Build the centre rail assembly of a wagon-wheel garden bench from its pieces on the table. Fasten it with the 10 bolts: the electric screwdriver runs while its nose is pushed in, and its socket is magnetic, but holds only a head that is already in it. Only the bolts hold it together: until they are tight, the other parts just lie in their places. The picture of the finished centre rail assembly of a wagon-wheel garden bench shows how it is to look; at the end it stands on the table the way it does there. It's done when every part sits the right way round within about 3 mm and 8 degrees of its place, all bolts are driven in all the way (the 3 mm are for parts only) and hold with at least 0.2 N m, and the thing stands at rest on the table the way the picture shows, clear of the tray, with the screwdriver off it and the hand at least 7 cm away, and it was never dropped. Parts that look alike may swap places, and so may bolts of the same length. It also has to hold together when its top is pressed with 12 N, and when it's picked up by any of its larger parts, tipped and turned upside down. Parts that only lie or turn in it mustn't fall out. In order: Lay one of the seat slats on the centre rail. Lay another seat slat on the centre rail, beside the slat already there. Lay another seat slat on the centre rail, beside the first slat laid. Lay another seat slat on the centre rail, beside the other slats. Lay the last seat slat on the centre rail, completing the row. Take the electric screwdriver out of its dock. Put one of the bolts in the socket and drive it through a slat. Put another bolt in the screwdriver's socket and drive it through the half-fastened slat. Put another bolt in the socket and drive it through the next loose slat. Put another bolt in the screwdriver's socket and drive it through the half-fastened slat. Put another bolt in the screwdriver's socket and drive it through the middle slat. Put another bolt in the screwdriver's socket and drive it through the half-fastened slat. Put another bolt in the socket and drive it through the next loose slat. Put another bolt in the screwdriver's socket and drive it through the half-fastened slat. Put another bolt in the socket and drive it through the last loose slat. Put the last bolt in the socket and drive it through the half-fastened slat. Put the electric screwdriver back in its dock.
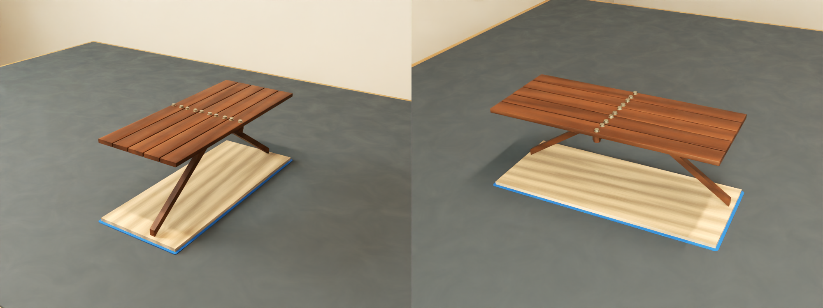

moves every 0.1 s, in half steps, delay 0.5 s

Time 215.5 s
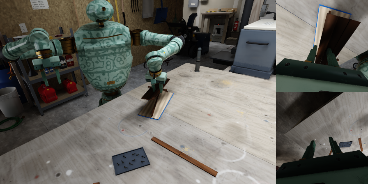C529 R394587431510597477590501544046e325555471 L525623465511597523410500544033e560563511

hold
hold
hold
hold
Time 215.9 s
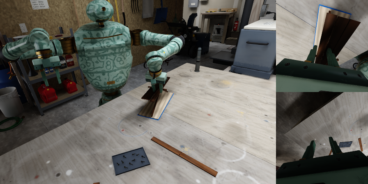C529 R394587431510597477590501544046e325555471 L525623465511597523410500544033e560563511

hold
hold
hold
hold
